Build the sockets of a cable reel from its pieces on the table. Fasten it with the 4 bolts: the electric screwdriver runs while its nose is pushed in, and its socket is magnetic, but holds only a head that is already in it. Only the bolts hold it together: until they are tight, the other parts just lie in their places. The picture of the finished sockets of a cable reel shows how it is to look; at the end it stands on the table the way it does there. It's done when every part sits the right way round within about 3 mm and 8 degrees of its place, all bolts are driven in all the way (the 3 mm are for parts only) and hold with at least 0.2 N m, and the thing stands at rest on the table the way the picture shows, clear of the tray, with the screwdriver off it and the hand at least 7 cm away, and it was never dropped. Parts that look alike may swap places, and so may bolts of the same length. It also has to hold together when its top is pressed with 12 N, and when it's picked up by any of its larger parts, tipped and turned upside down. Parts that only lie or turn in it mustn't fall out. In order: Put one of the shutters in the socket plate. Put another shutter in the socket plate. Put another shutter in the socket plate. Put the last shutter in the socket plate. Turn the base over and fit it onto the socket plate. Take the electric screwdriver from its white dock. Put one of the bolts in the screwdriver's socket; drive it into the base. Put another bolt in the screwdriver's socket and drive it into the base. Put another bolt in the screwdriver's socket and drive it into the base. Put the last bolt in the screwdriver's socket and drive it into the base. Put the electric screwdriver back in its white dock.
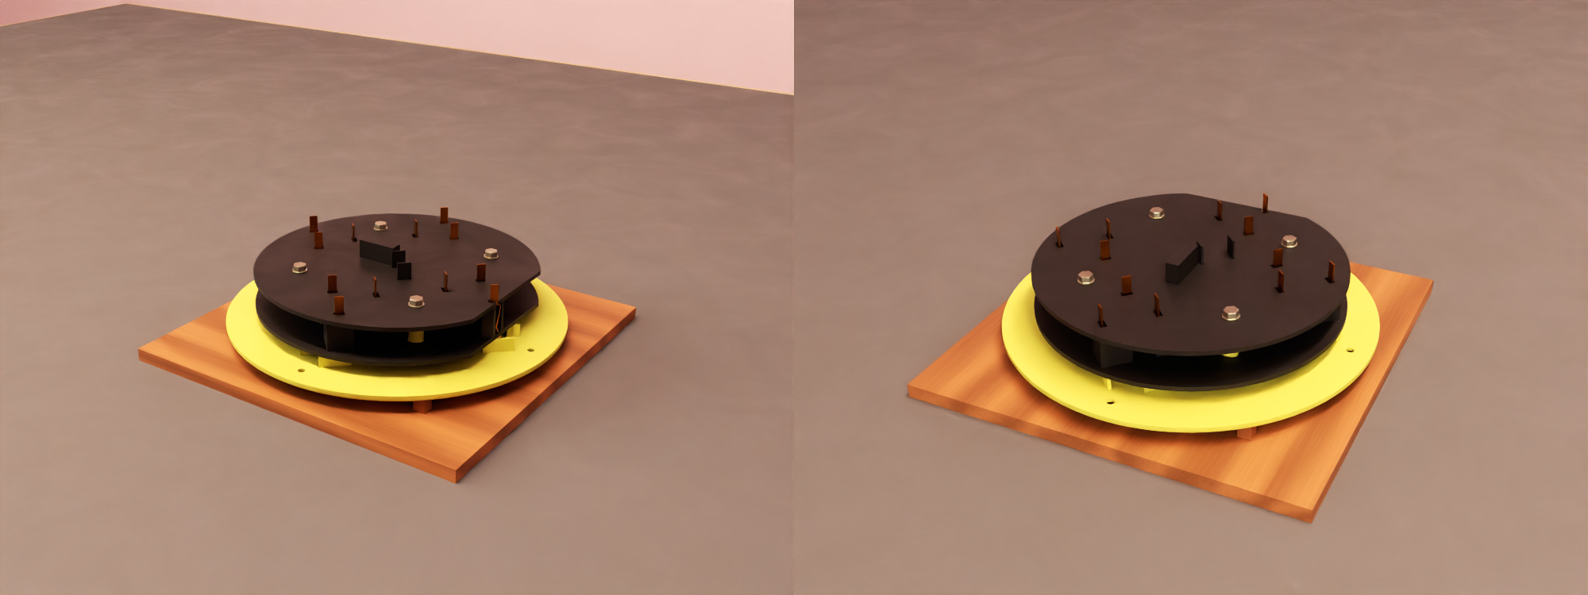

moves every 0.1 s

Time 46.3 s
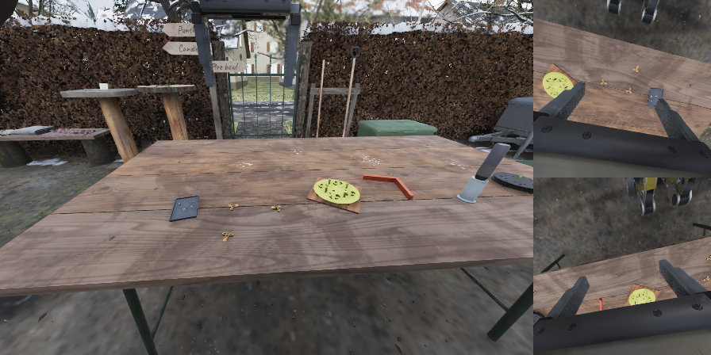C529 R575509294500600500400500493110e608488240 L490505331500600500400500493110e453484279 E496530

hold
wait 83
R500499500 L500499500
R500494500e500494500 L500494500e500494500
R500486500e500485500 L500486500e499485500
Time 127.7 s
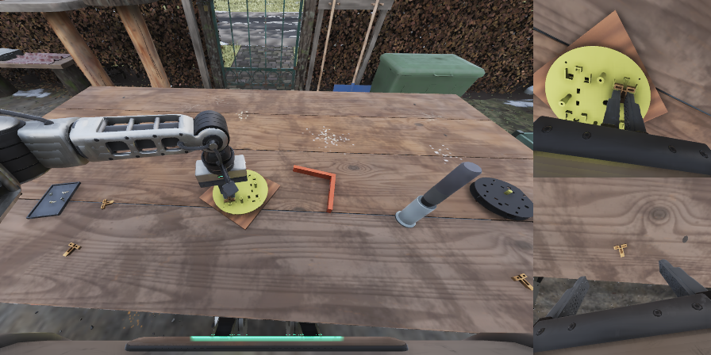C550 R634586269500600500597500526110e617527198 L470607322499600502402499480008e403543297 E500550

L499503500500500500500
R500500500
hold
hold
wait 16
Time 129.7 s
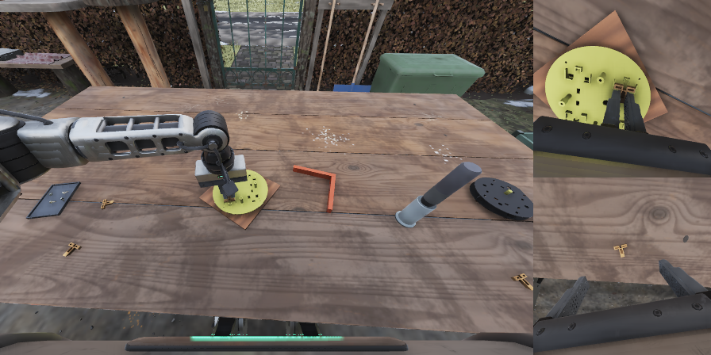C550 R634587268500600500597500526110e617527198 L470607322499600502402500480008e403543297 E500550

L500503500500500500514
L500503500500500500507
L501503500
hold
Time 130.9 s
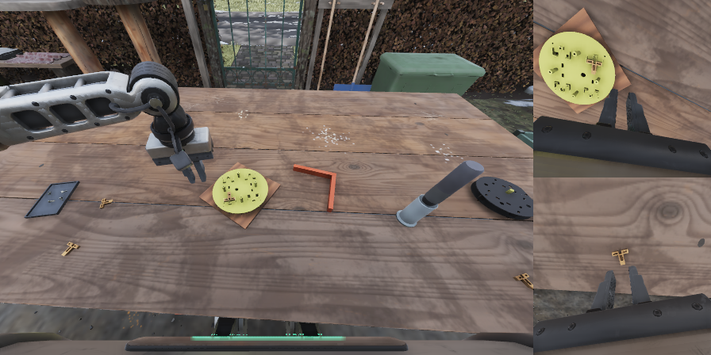C550 R634598268500600499597500526022e618527200 L452586320500600502402500480015e390533287 E500550

L457496494
L463499496
L472501497
L480502498
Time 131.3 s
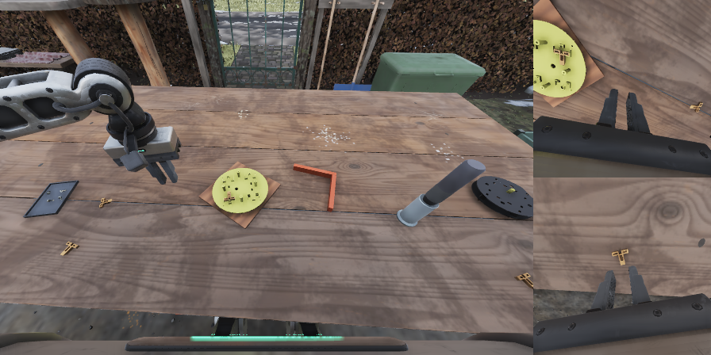C550 R634597268500600499597500526022e618527200 L437585318500600502402500480015e379531275 E500550

L489501499
L496501500
hold
L500500500499500500500
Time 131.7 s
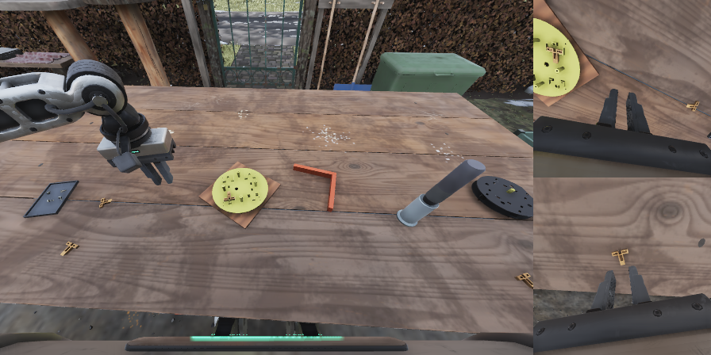C550 R634597268500600499597500526022e618527200 L435585318500600501402500480015e378531273 E500550

hold
hold
hold
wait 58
R500504500
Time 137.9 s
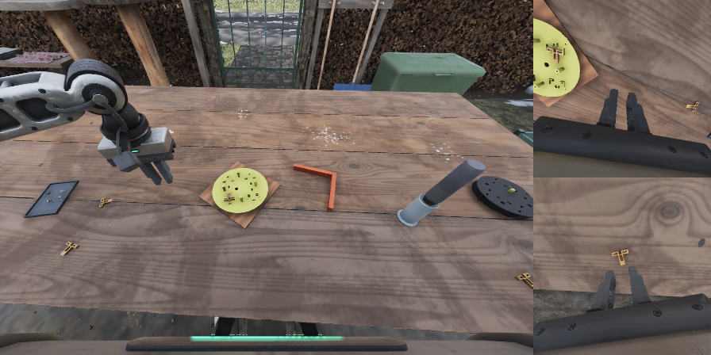C550 R634597268500600499597500526022e618527200 L435585318500600501402500480015e378531273 E500550

R500511501
R500517502
R500521502
R500520501
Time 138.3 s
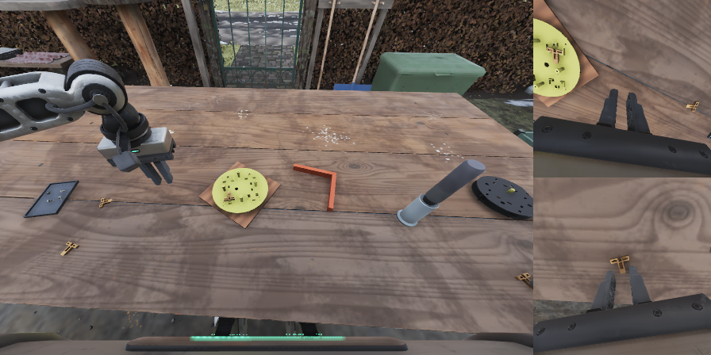C550 R634604269500600499597500526022e619527202 L435585318500600501402500480015e378531273 E500550

R500515501501500500500
R499509500
hold
R500501500
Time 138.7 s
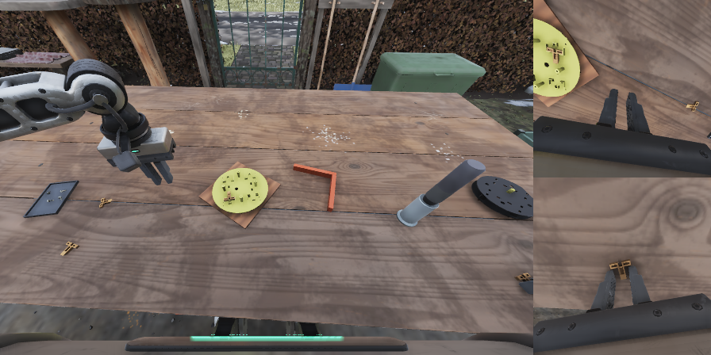C550 R634608269500600500597500526022e620527203 L435585318500600501402500480015e378531273 E500550

R500500500500500500494
R500500500
R500500500500500500494
hold
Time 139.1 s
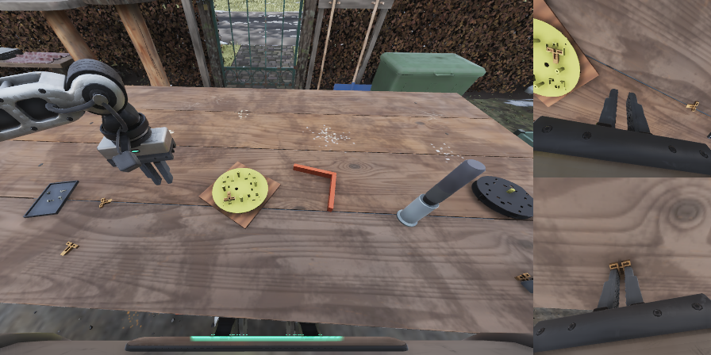C550 R634608269500600500597500526010e620527203 L435585318500600501402500480015e378531273 E500550

R500500500500500500497
hold
R500499500500500500497
R500491500e499503497
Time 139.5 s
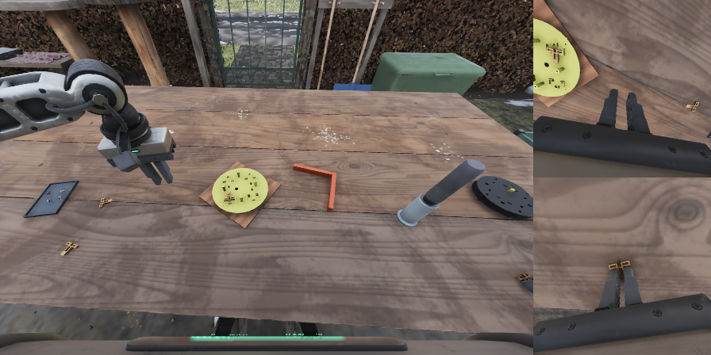C550 R634608269500600500597500526008e620528203 L435585318500600501402500480015e378532273 E500550

R500481503
R498477518
R496478534
R496482545500501499500e515505537
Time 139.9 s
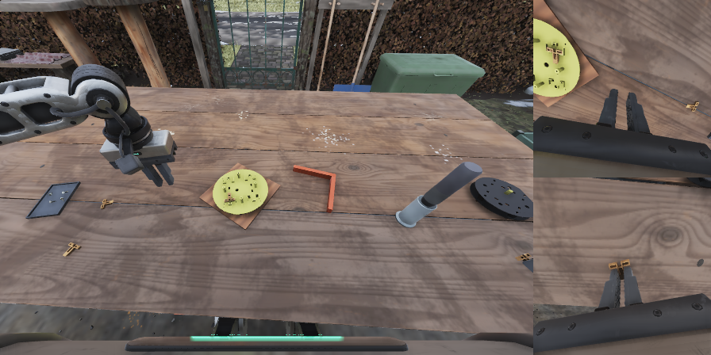C550 R633600279500600500597500525008e622529207 L435587318500600501402500480015e378532273 E500550

R495486550
R495489551
R494492551500500499500e509505548
R492493550
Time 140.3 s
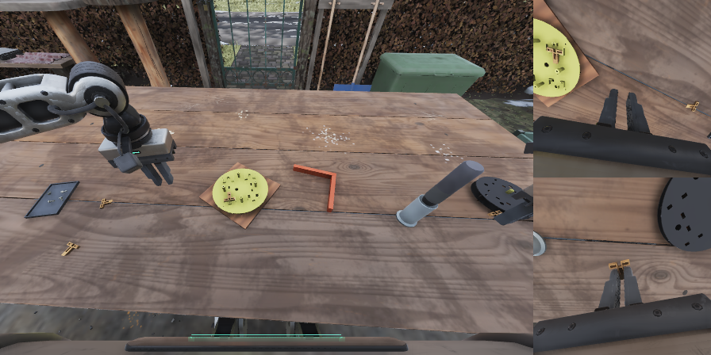C550 R630594302502600500597499525008e627530228 L435586318500600501402500480015e378531273 E500550

R489493550
R484493548501500499500
R478493544
R469492538500501498500
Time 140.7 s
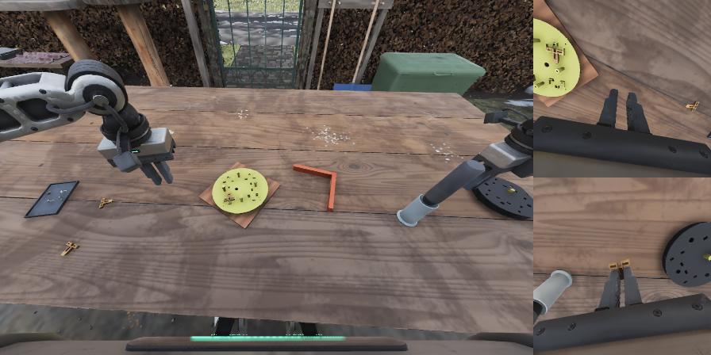C550 R621591322503600500597498524008e626531248 L435585318500600501402500480015e378531273 E500550

R461492531500501498500
R457492526501500498500
R456493523
R455494523501501499500
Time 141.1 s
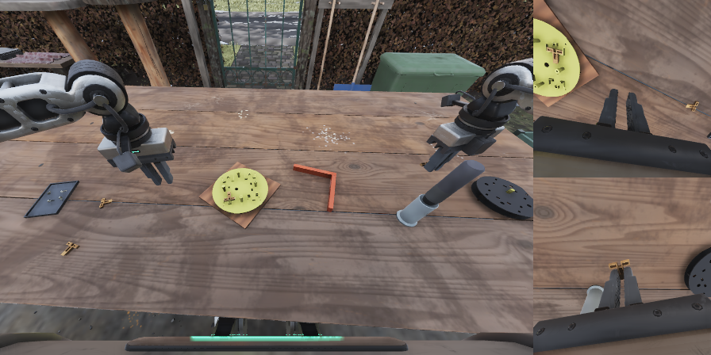C550 R602587334505600501597495524008e622531263 L435585318500600501402500480015e378531273 E500550

R454495523501501499500
R452496521
R451496519500500499500e480496533
R451497517500501498500 Le500501500
